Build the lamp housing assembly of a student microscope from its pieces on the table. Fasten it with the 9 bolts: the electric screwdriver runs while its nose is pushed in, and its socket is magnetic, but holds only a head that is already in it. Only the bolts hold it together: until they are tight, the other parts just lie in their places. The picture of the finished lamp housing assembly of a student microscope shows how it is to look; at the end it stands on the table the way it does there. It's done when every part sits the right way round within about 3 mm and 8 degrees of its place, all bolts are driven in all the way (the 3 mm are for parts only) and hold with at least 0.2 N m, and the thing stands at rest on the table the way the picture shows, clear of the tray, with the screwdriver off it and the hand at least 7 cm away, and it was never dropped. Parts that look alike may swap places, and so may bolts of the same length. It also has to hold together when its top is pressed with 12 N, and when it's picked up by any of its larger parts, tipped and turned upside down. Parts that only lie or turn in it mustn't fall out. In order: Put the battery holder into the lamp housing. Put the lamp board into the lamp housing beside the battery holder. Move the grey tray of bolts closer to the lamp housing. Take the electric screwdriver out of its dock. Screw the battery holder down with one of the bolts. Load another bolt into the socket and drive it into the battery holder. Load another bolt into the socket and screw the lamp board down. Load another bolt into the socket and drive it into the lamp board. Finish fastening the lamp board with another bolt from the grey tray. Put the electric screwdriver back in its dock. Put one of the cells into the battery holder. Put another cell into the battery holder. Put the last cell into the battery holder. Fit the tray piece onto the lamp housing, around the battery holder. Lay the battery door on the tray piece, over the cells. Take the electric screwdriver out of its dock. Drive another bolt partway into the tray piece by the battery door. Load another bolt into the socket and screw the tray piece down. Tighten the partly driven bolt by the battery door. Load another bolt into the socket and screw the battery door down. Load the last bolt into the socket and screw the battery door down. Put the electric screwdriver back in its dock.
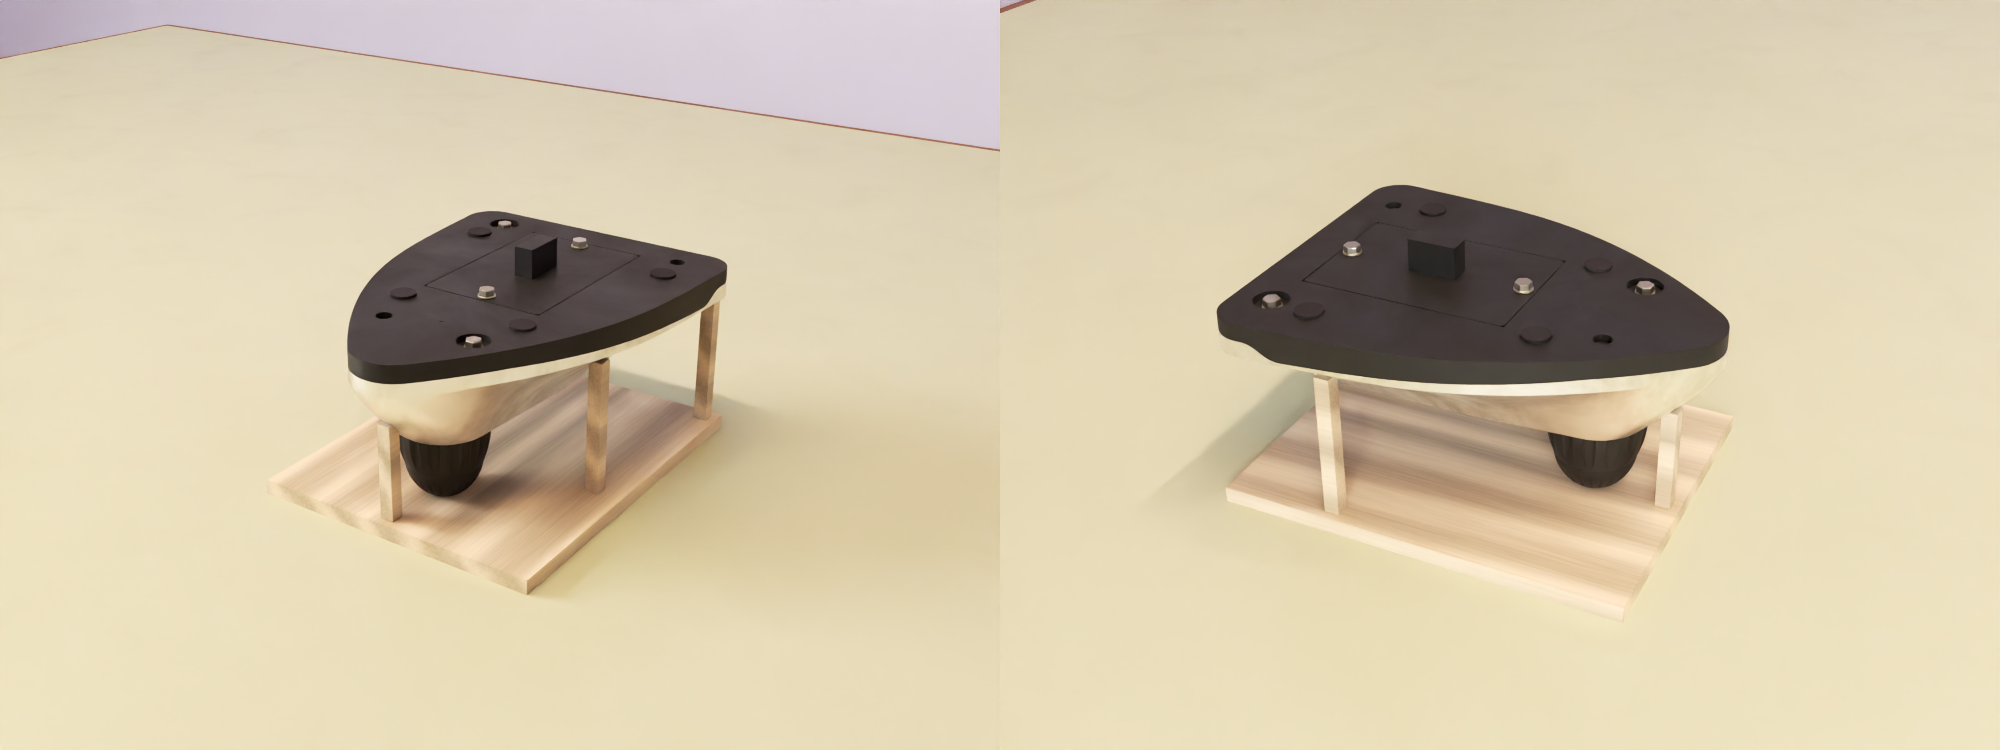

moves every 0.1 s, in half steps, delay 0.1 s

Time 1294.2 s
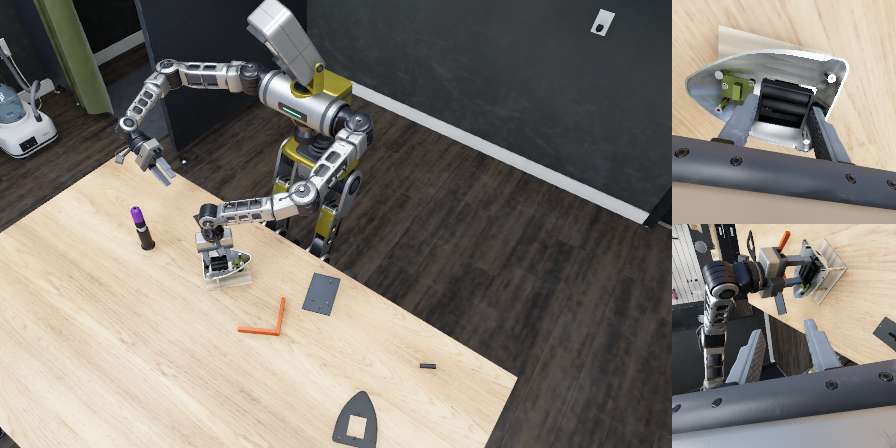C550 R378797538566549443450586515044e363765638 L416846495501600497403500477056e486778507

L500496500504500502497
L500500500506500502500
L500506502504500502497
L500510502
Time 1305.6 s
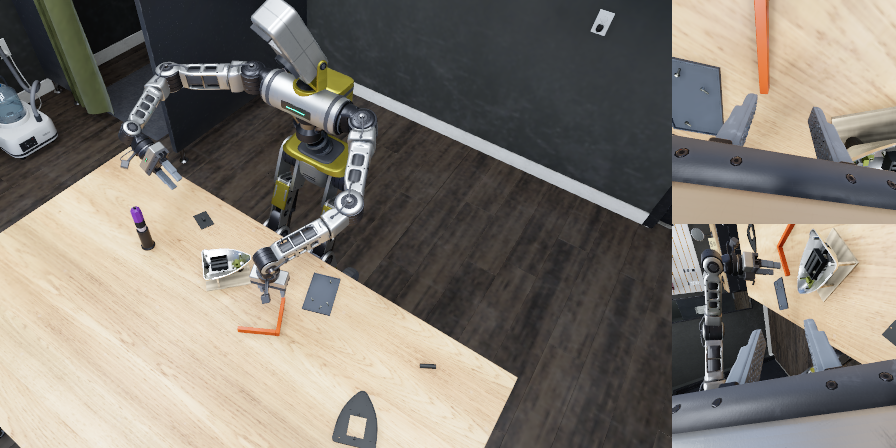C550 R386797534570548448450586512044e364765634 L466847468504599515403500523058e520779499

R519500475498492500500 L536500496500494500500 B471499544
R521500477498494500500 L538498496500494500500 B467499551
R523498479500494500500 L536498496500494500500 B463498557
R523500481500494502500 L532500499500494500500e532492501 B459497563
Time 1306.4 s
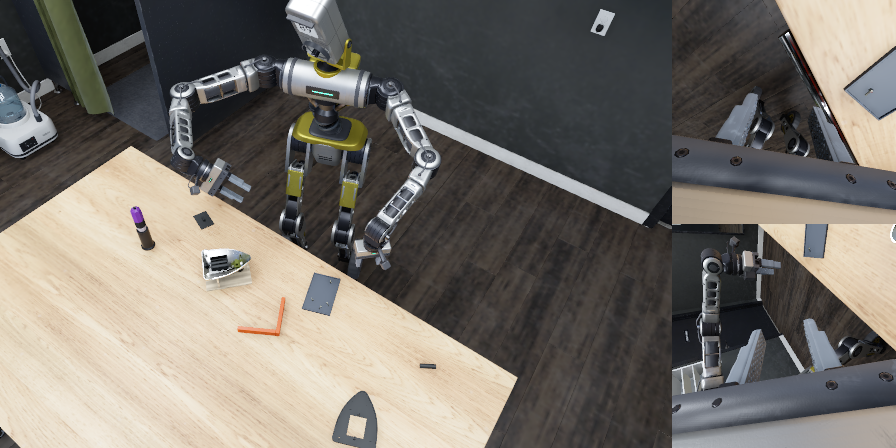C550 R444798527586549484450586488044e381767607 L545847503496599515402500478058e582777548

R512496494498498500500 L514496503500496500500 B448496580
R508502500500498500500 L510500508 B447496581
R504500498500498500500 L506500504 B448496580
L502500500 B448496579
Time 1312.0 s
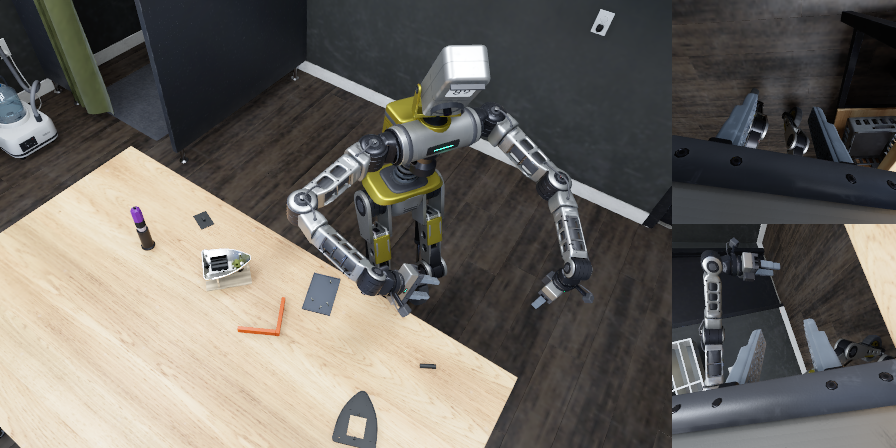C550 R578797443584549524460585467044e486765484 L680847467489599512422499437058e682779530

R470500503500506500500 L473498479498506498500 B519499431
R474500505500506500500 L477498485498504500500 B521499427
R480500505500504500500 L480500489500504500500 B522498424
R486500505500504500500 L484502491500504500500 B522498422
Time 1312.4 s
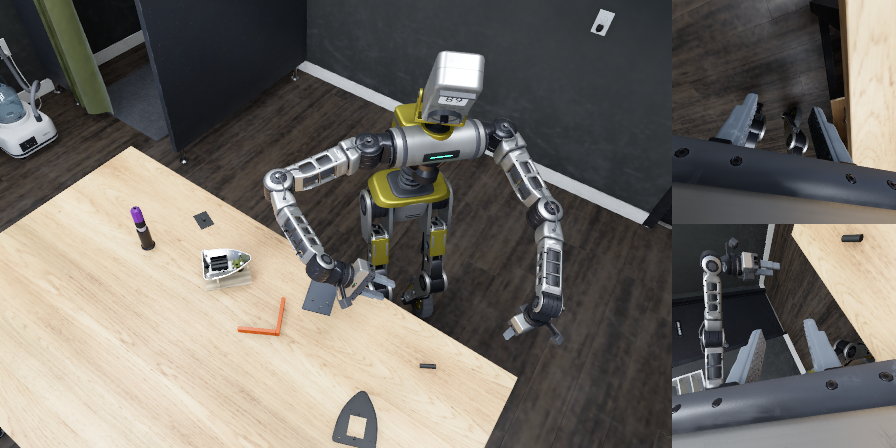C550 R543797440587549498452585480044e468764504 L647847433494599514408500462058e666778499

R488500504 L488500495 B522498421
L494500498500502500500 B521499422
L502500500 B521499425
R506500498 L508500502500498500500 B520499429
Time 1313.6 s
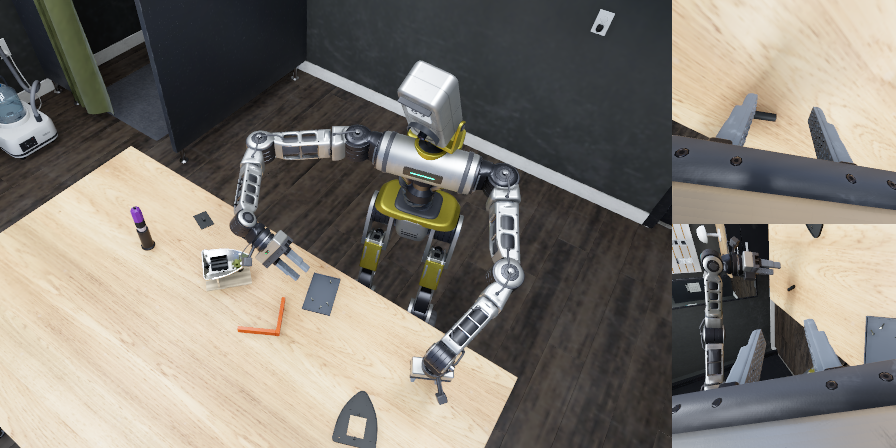C550 R488797451577548458448585504044e451765546 L577847397502599515400500509058e624779441

R527498475500492500500e502496464 L540498500500492502500
R523498479500494500500 L534500501502494502500
R513500487 L520500499502496500500
L508500500
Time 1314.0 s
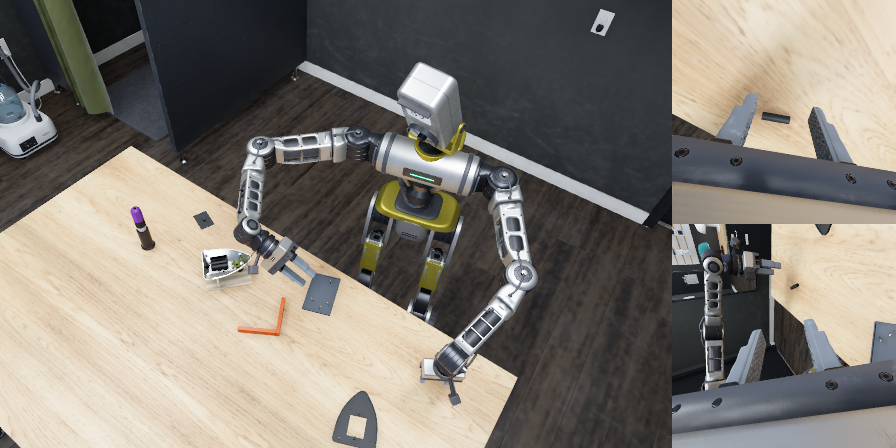C550 R492797447579548462448586501044e452765540 L584847397500599515400499505058e632779440

hold
R500500500
R502500498500498500500
hold
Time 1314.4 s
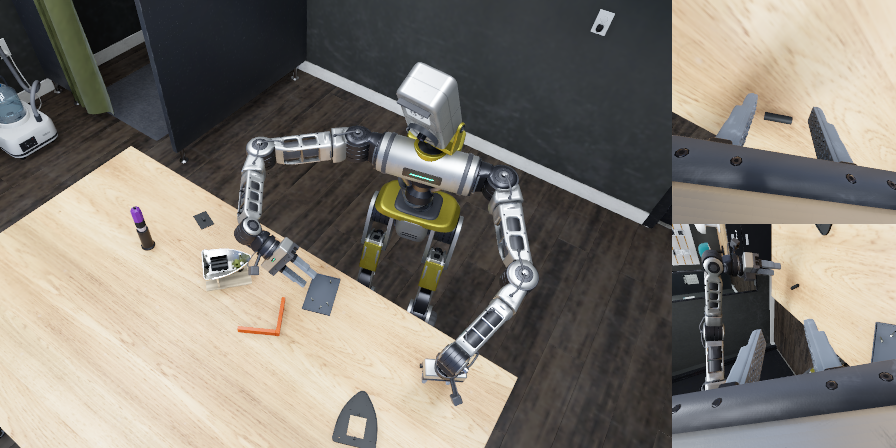C550 R493797446579548462448586501044e452765539 L585847397500599516400500504058e633779440

R500500500
R500500500
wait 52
L500508502
L498520504
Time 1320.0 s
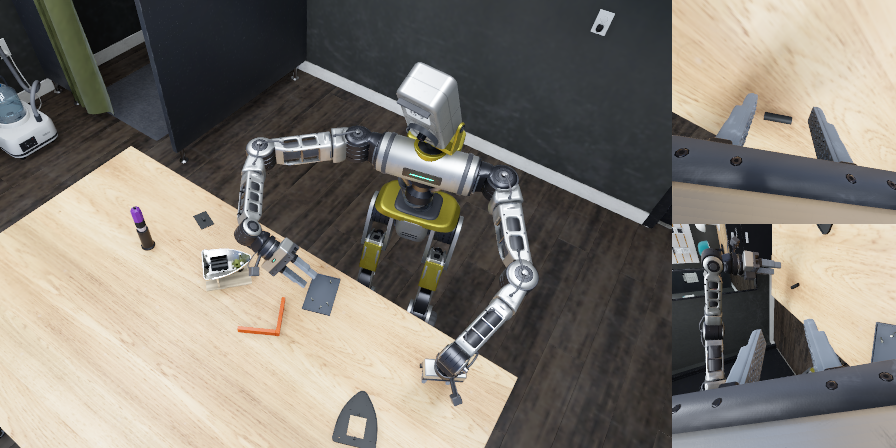C550 R493797446579548463448586501044e452765539 L584847397500599516400500504058e633779440

L496536508
L495550512
L497548512
L496534510
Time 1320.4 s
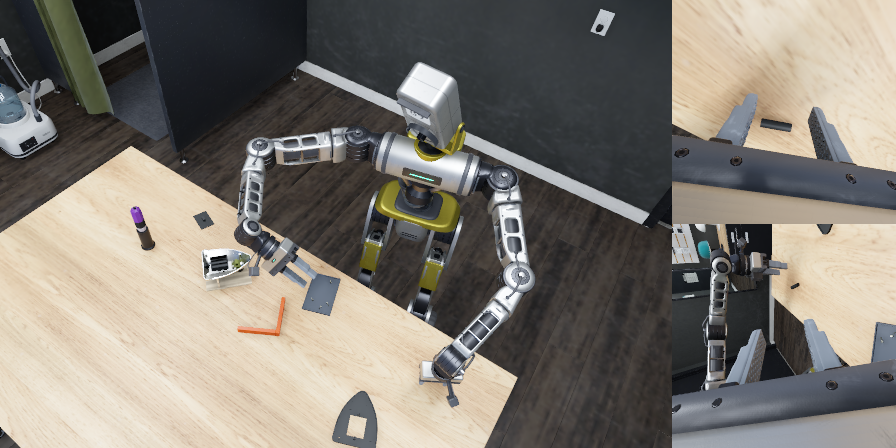C550 R493797446579548463448586501044e452765539 L584854399500599516400500504058e631782441

L498518506
L500508502
hold
hold
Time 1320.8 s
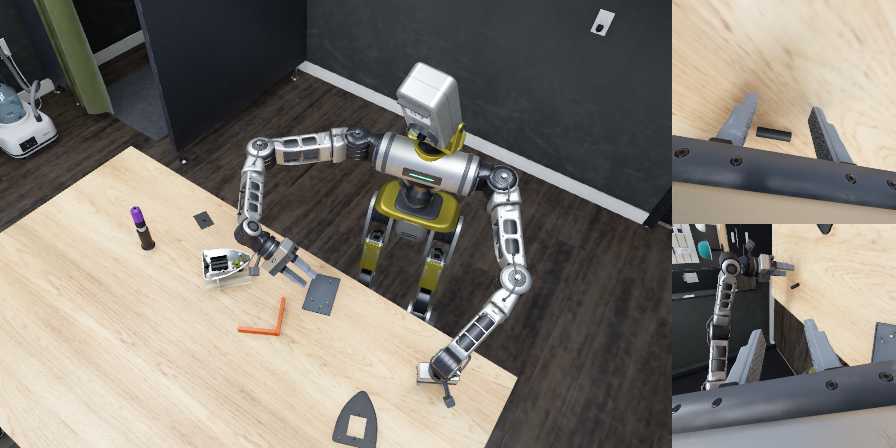C550 R493797446579548463448586501044e452765539 L583859400500599516400500504058e631785442

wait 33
L500498500500498500500
L500492502500490498500
L500482506498482498497
L501470512496464496500
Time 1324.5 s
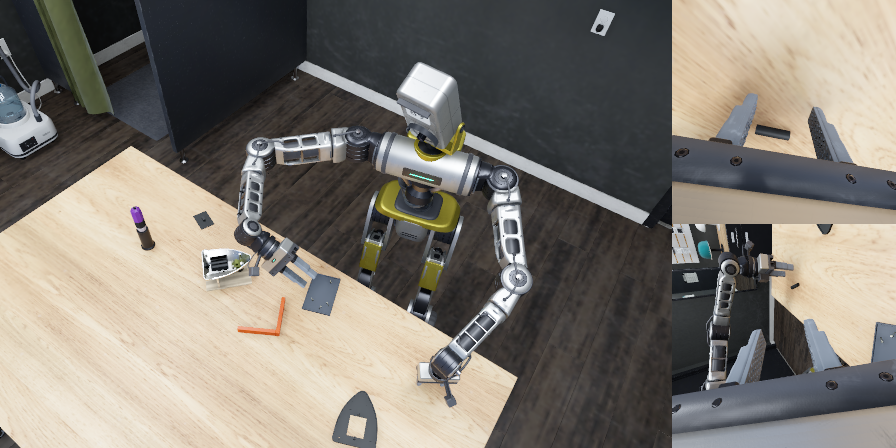C550 R493797446579548463448586501044e452765539 L583858400500599516400501499057e631785441

L503462518494446492497
L503462522494432492500e540478496
L503466524494424492497
L503476528494420492500
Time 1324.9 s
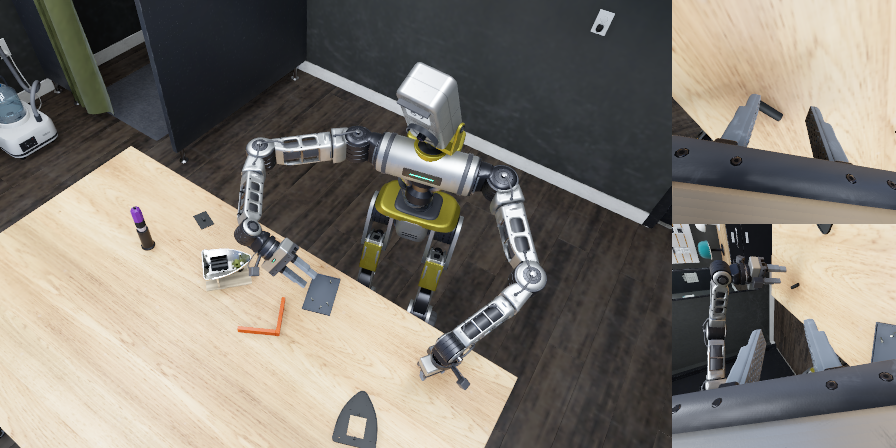C550 R493797446579548463448586501044e452765539 L584851404500599511407504464052e639781441

L503486528494418494497
L503498526494418494500
L501508526492418496497
L501518524494426496500e516506505
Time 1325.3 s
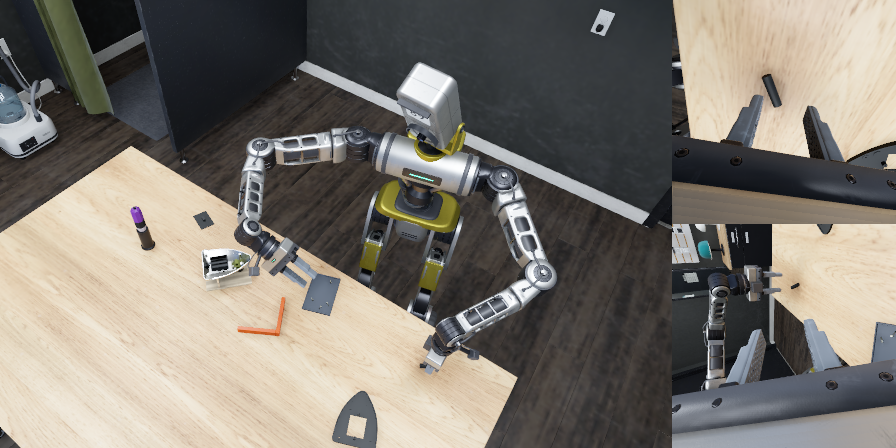C550 R493797446579548463448586501044e452765539 L584848410499600504452503412043e646780442

L503524522496436498497
L501522514496452500500
L500518510496470500497
L500510506498486500500
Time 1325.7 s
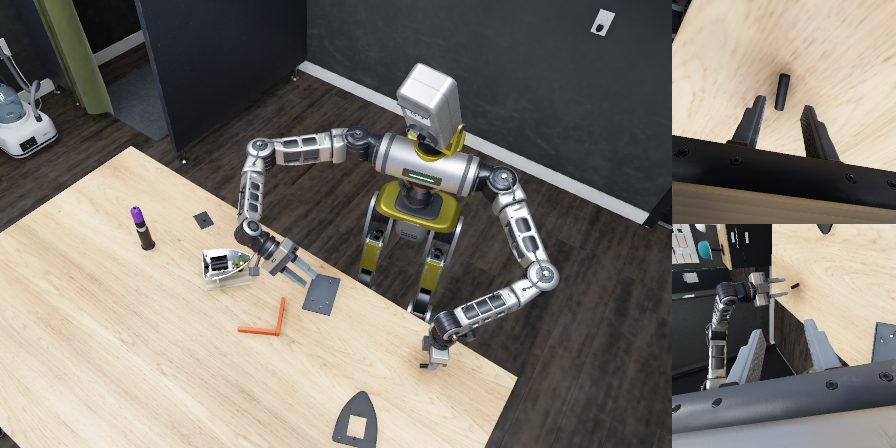C550 R493797446579548463448586501044e452766539 L584852414499600500491500400040e649782443

L500504502500496500497
hold
L500500500502500500497
hold
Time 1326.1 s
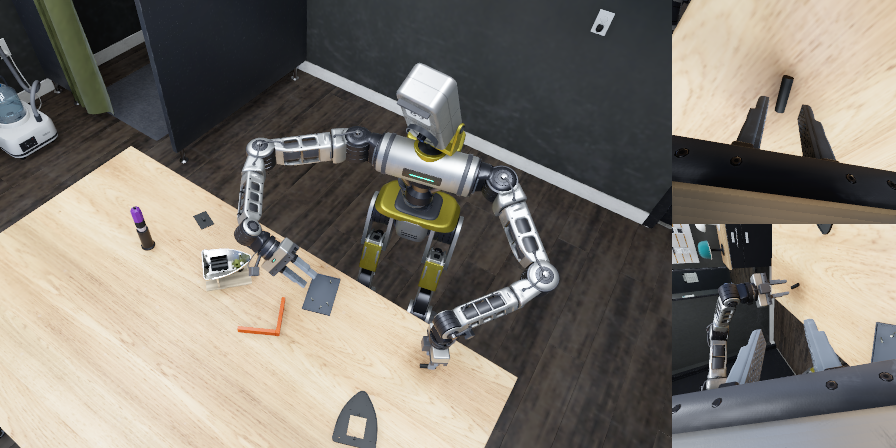C550 R493797446579548463448586501044e452766539 L585853415499600500497500400031e650783444

L500500500500500500497
hold
L500500500500500500497
hold
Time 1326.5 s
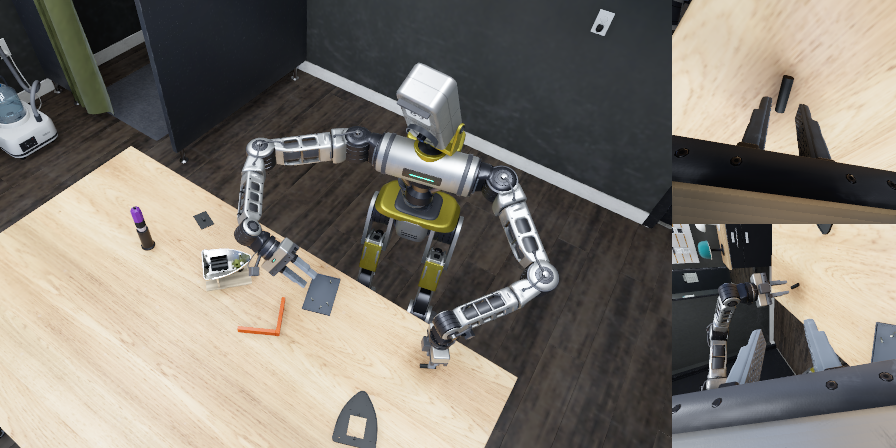C550 R493797446579548463448586501044e452766539 L585853415499600500497500400025e650783444

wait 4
L500500500500500500503
hold
L500500500500500500497
hold
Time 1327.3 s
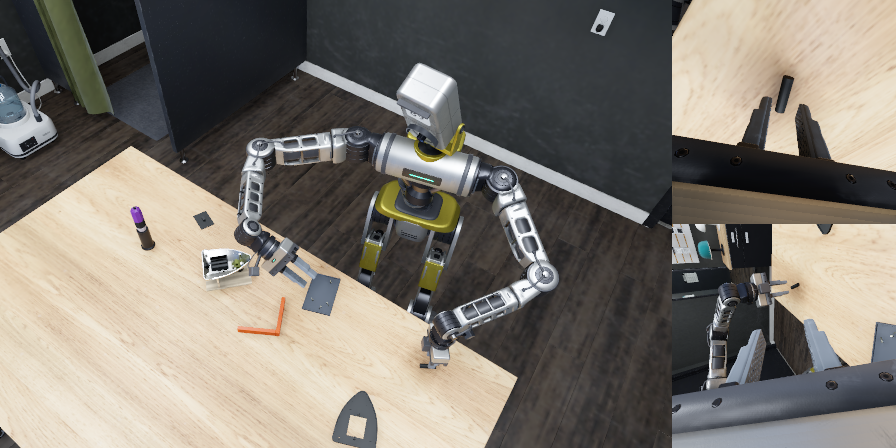C550 R493797446579548463448586501044e452766539 L585853415499600500497500400028e650783444

hold
hold
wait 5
L500500500500500500503
hold
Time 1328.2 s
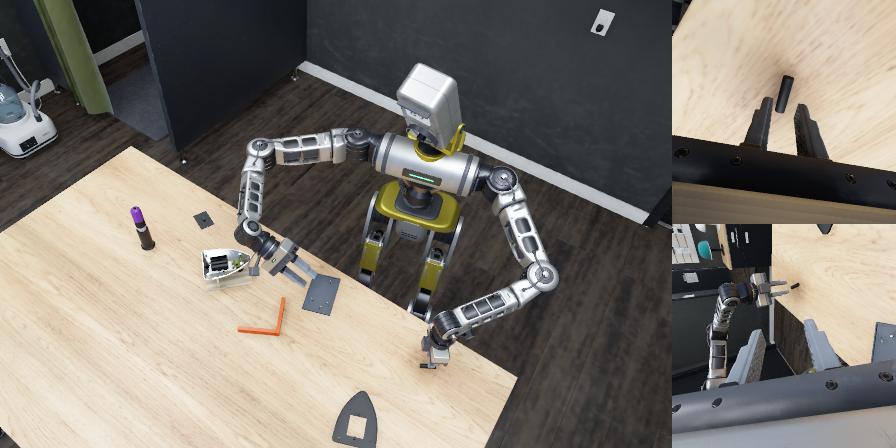C550 R493797446579548463448586501044e452766539 L585853415499600500497500400025e650783444

L500500500500500500497
hold
hold
hold
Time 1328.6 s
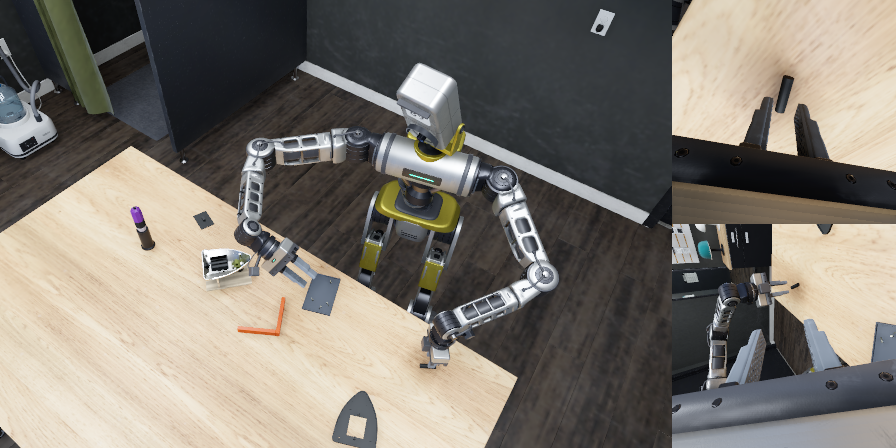C550 R493797446579548463448586501044e452766539 L585853415499600500497500400025e650783444

hold
hold
L500500500500500500503
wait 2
L500500500500500500497
hold
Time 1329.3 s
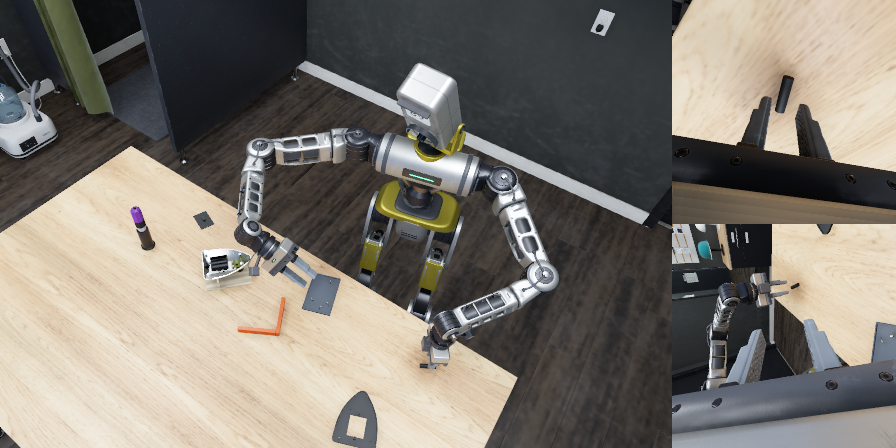C550 R493797446579548463448586501044e452766539 L585853415499600500497500400027e650783444

hold
L500506500
L500514500500502500500
L498524500
L498532500500502500503
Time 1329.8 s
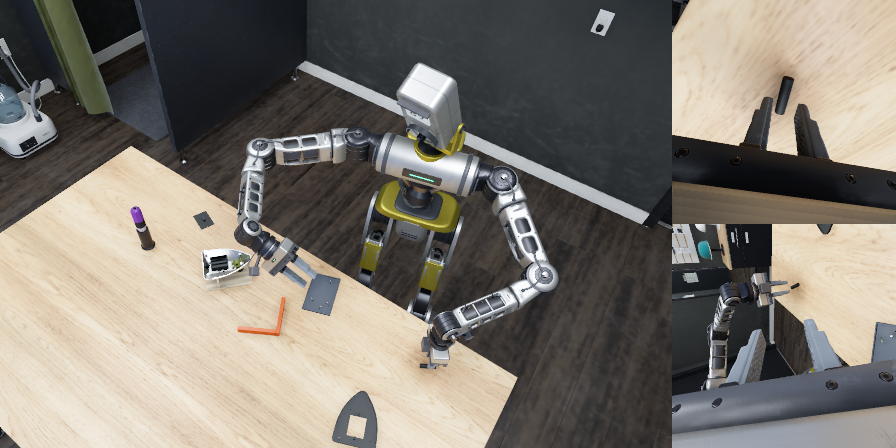C550 R493797446579548463448586501044e452766539 L585855415499600500497500400025e649784444

L500534500
L502528500
L500518500498500500497
L498510500
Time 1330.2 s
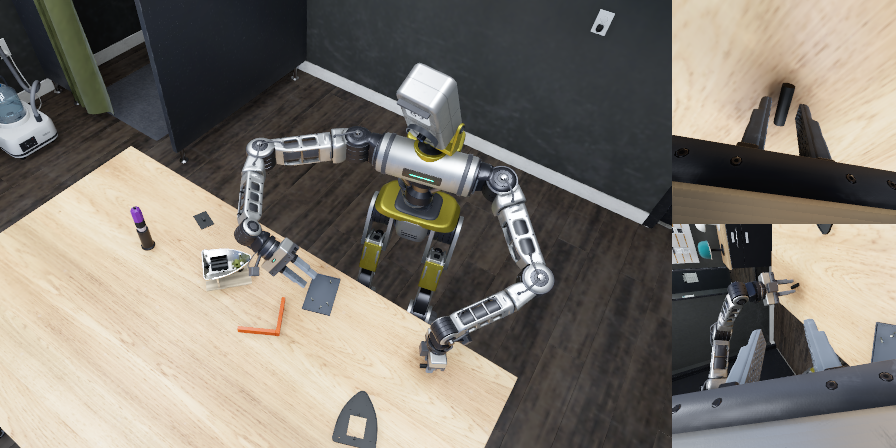C550 R493797446579548463448586501044e452766539 L584861415499600500496500400028e648787444

hold
hold
hold
hold
L500500500500500500503
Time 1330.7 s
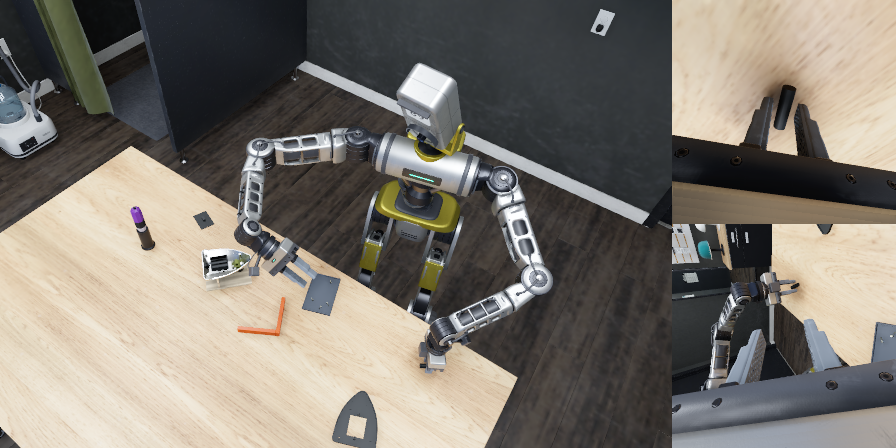C550 R493797446579548463448586501044e452766539 L584863415499600499496499400025e648788445

hold
L502500500500500500497
hold
L500500500
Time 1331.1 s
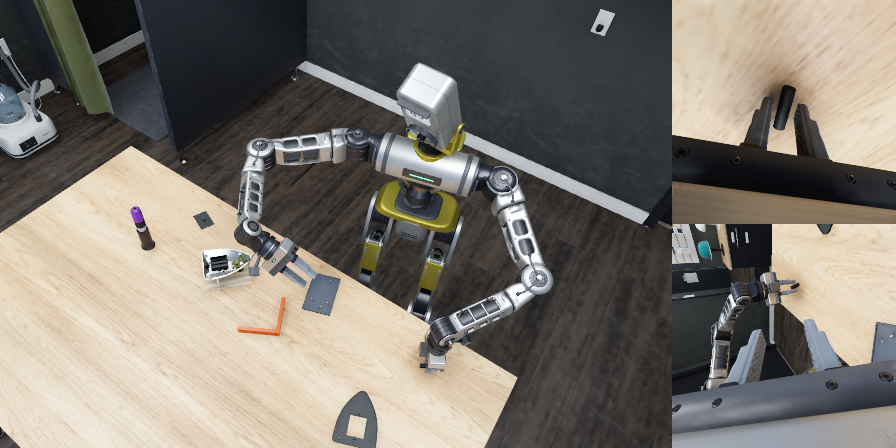C550 R493797446579548463448586501044e452766539 L584863415499600499496499400025e648788445

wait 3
L500500500500500500503
hold
L500500500500500500497
hold
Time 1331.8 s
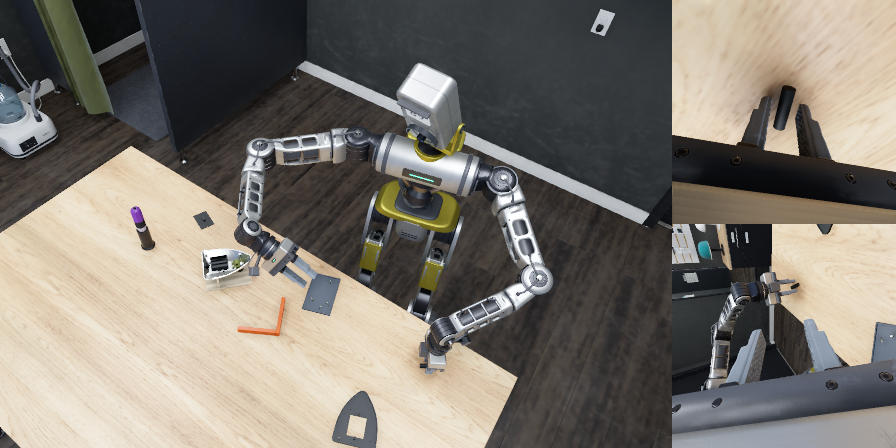C550 R493797446579548463448586501044e452766539 L584863415499600499496499400028e648788445

L500500500500500500497
hold
L500502500
L500504500
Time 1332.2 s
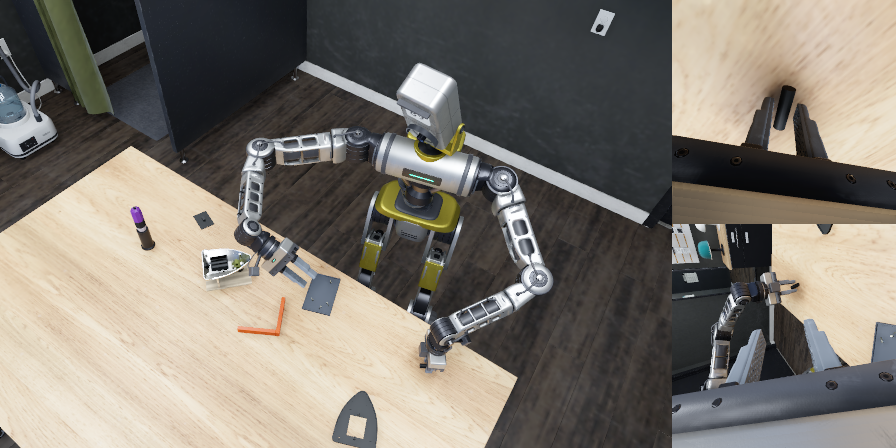C550 R493797446579548463448586501044e452766539 L584863415499600499496499400024e648788445

hold
L500502500
L500502500500500500497
hold
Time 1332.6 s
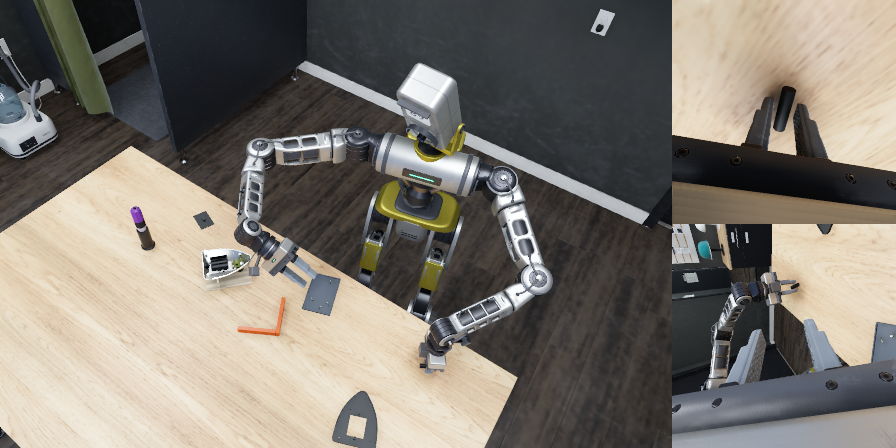C550 R493797446579548463448586501044e452766539 L584863415499600499496499400024e647788445

L500500500500500500497
hold
L500500500500500500497
hold
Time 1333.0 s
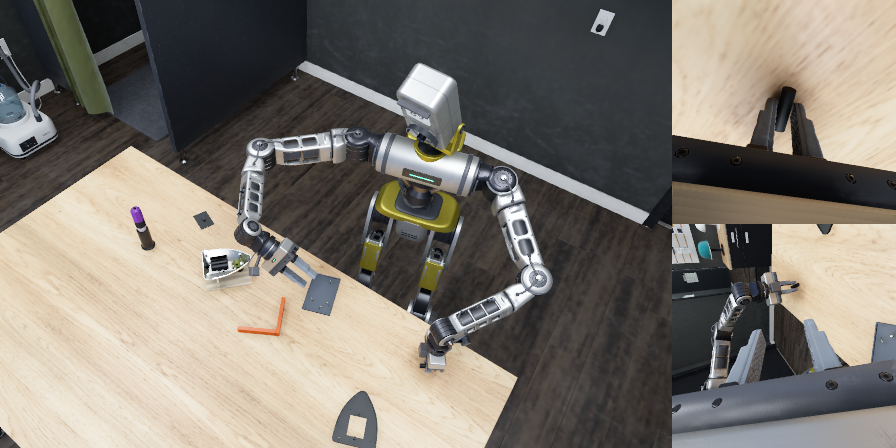C550 R493797446579548463448586501044e452766539 L584864415499600499496499400014e647788445

L500500500500500500497
hold
L500500500500500500497
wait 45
R502500500498498502500 L500498500
R504504500494494506500 L500496500
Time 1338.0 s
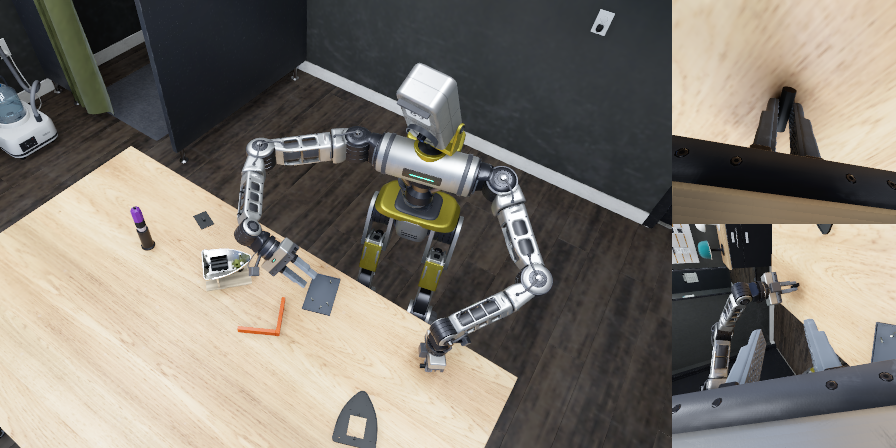C550 R493797446579548463448586501044e452766539 L584864415499600499496499400014e647788445

R508510500487486513505 L500492500
R514518499477476523500 L500486500
R518522497467466531500 L498480500
R522528497461458536500e505498476 L490476504500506502500
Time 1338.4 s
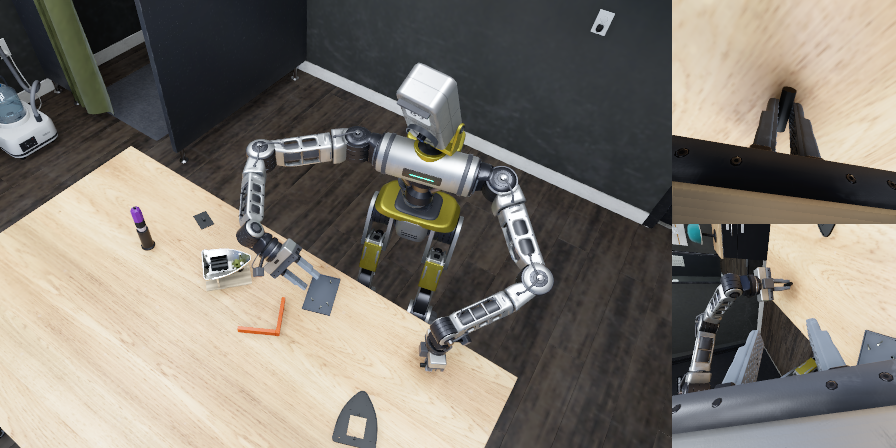C550 R495799446578553466440579486049e452766537 L584862415499600499496499400014e648787444

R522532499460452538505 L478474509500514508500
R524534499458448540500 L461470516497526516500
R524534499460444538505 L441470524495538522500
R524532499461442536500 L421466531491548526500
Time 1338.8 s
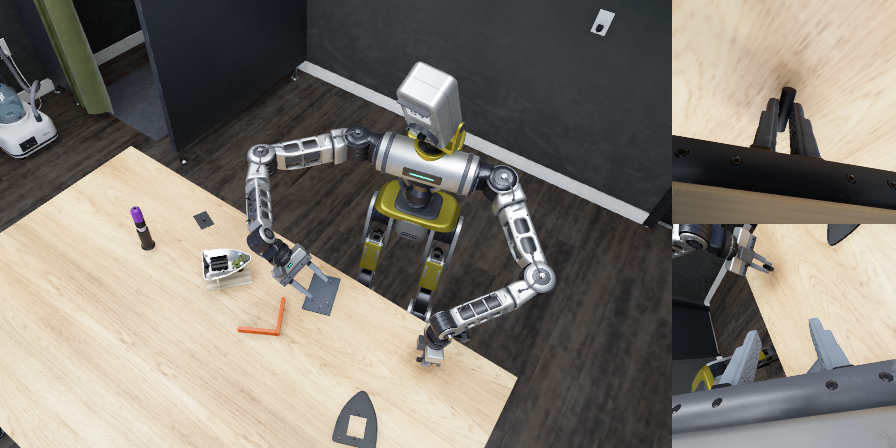C550 R500806446572565474435549442054e454767532 L579856417493600499485498401014e649785444

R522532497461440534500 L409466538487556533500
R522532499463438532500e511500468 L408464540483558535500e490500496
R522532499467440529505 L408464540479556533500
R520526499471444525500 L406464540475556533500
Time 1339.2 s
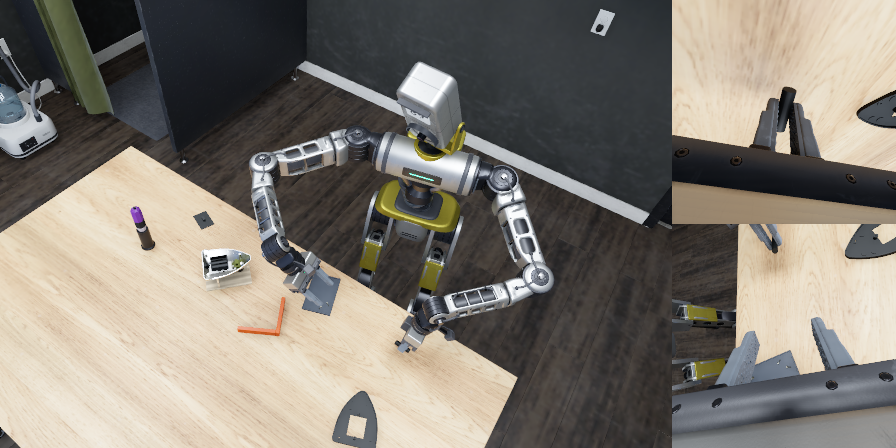C550 R505813445563576484462512408059e456768524 L560848425469595497449481416014e647785444

R518522499477452519500 L406464540471554535500
R512516499485468513500 L408462540467552535500
R506508500492482508500 L408462540465550533500
R504502500496492504500 L408460538461546532500
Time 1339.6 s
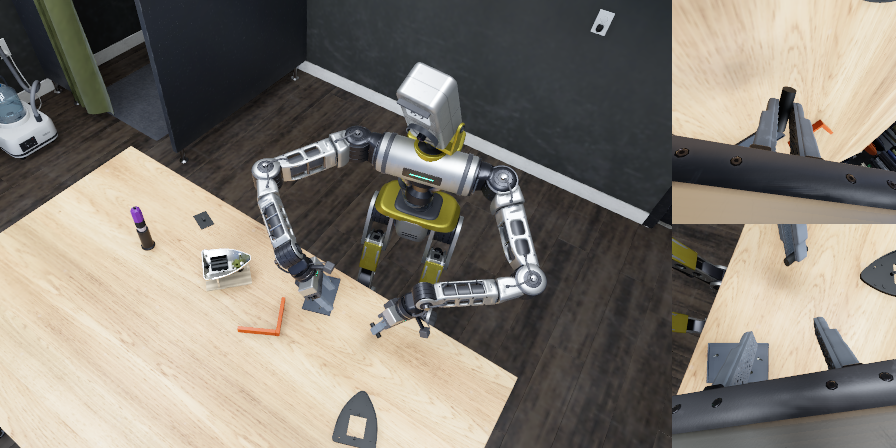C550 R509818445555583491496492400064e458769519 L540840433444583495429450450014e642788443

L413462538459542532500
R500500500500500500500 L423464535463538530500
L439470529469530523500
L459480518477518515500
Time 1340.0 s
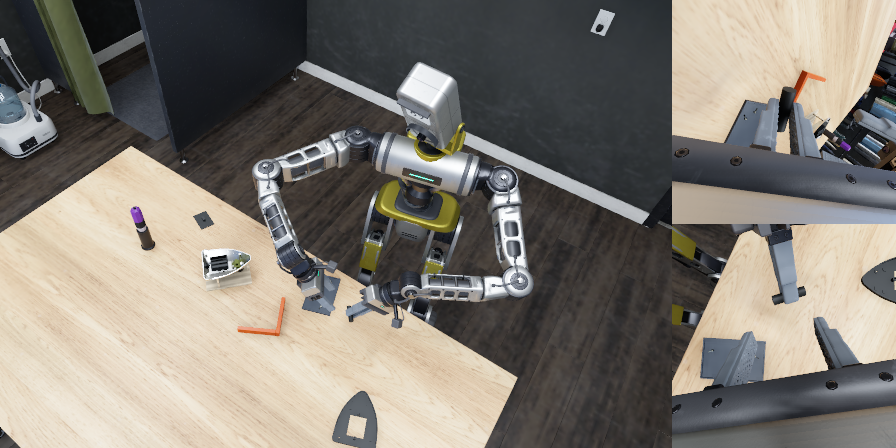C550 R509819445554584492501490401064e459769519 L522833441427568495433427488014e634790443

L474490511486510511500
L488496506
hold
L502500500500500500500
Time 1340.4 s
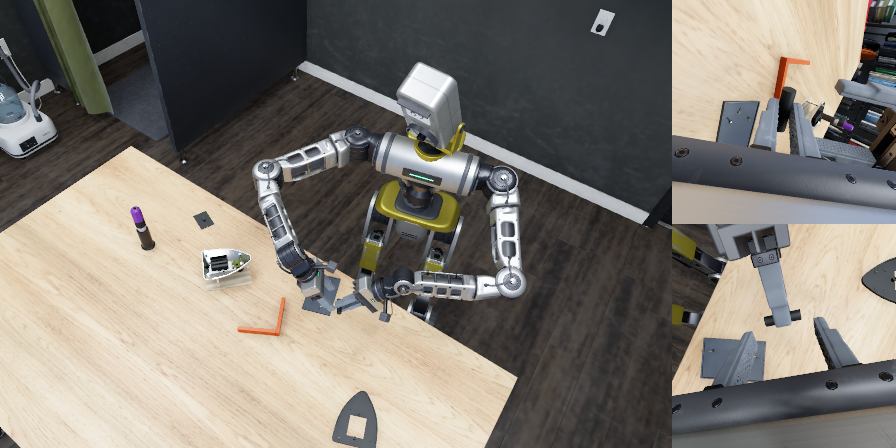C550 R509819445554584492501490401064e459769519 L514829445419559495441420508014e630791444

hold
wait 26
R502504500
R506510498500500498497
R510520500
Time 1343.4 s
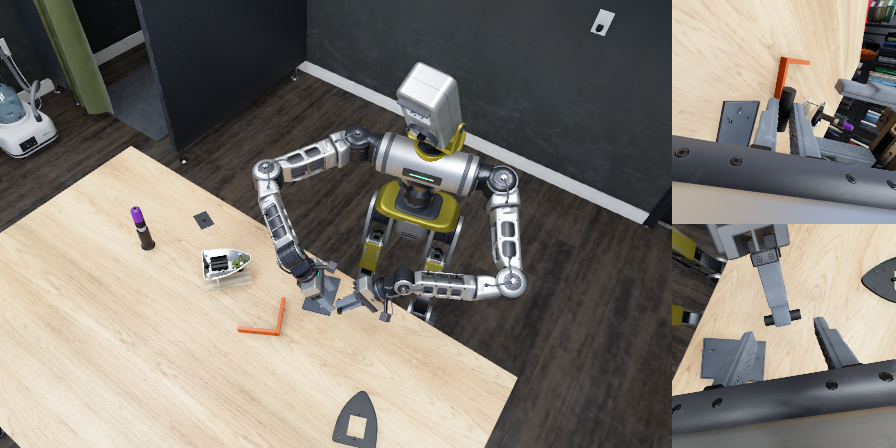C550 R509819445554584492500490401064e459769518 L514829445419559495441420508014e630791444

R514526499e504506494
R518526499502498498497
R516522499
R510518500
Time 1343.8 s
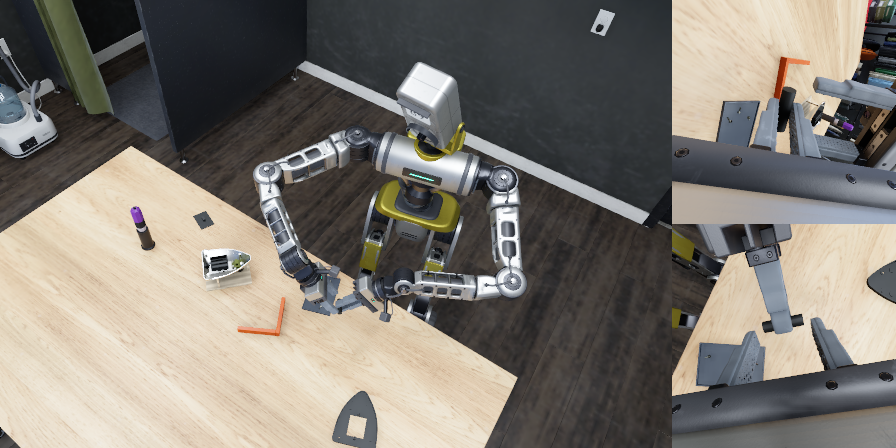C550 R512824445555583493501491400058e460771517 L514828445419559495441420508014e630791444

R506510500
hold
hold
R500500500
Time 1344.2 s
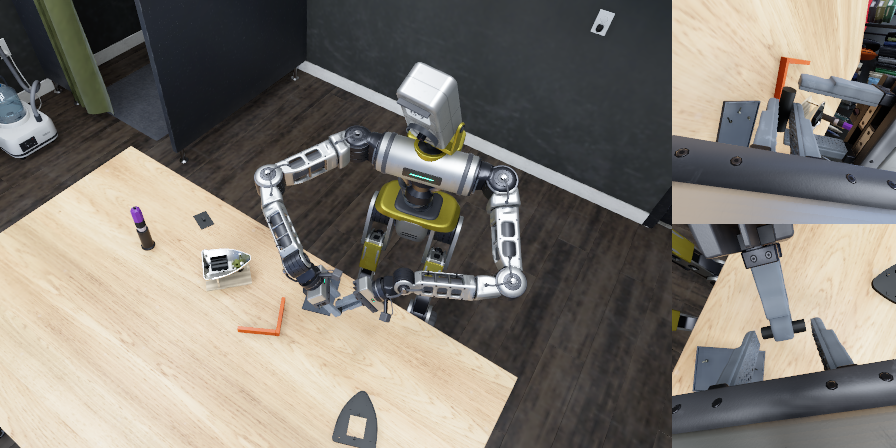C550 R514827445555583493501491400058e460772516 L514829445419559495441420508014e630791444

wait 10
R502502500
R502504500
R502504500
R502504500
R502502500500500500497
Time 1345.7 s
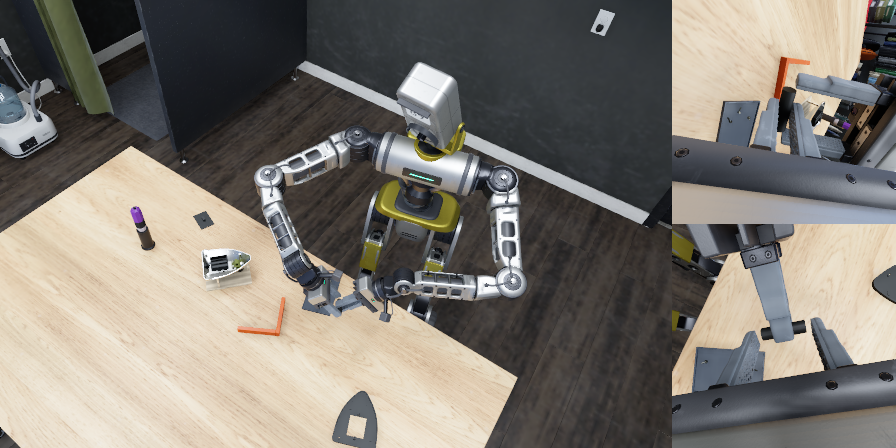C550 R514827445555583493501491400058e460772516 L514829445419559495441420508014e630791444

hold
R500500500500500500497
R500500500500500500497
R500500500500500500497
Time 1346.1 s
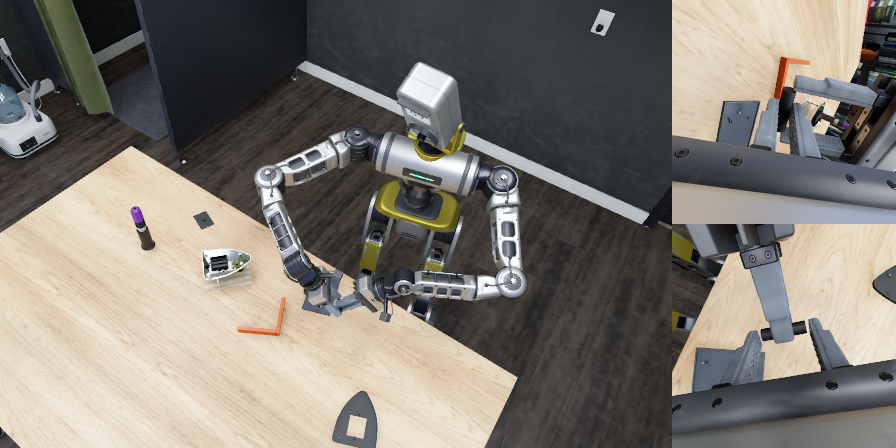C550 R515827445555583493501491400052e461773516 L514829445419559495441420508014e630791444

R500500500500500500497
R500500500500500500497
R500500500500500500497
hold
R500500500500500500497
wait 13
L500500500500500500510
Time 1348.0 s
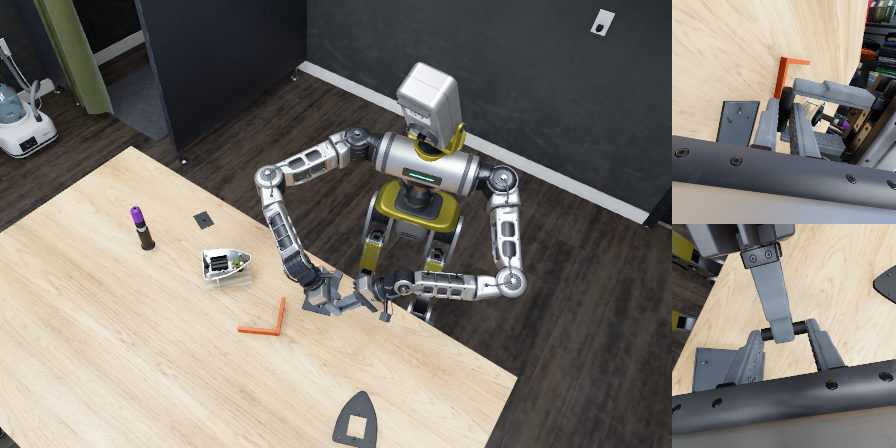C550 R515827445555583493501491400048e461773516 L514829445419559495441420508014e630791444

hold
hold
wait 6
L502500500
L506496500500500500504
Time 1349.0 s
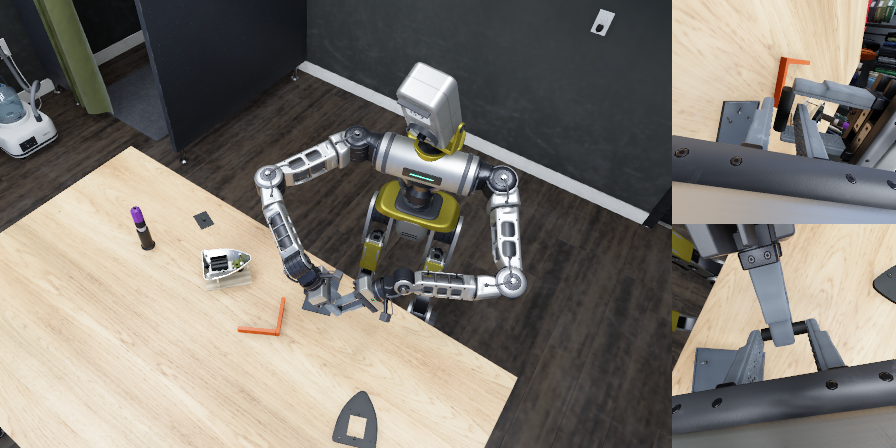C550 R515827445555583493501491400048e461773516 L514829445419559495441420508024e630791444

L516488499
L528480501500500500508
L538472502
L542468502500500500504
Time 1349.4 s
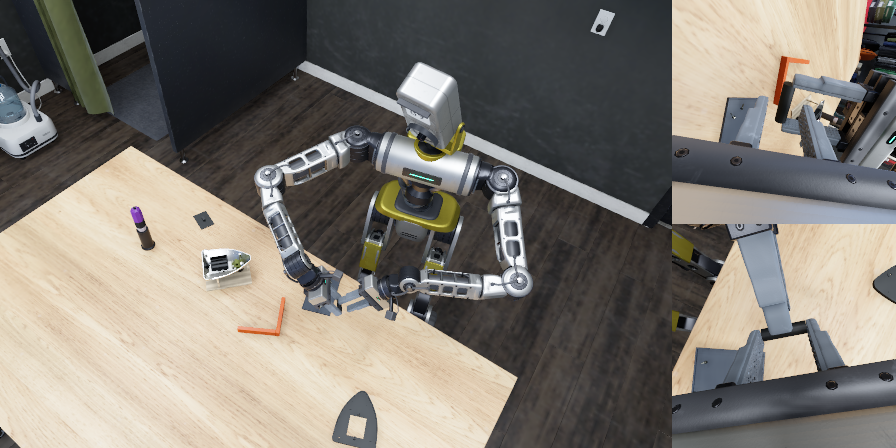C550 R515827445555583493501491400048e461773516 L518826445419559495441420508036e634790443

L540470502
L534476503500500500505
L522482503
L512490501
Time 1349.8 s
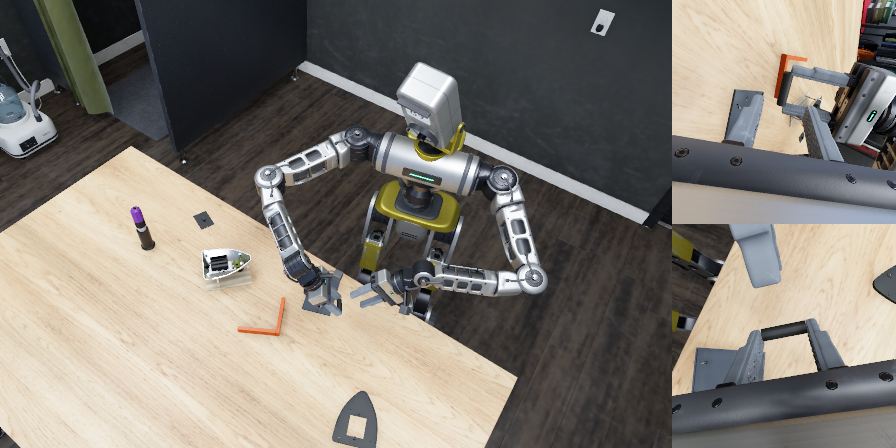C550 R515827445555583493501491400048e461773516 L527819445419559495441420508045e643786443

hold
hold
hold
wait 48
R494498502504506500500
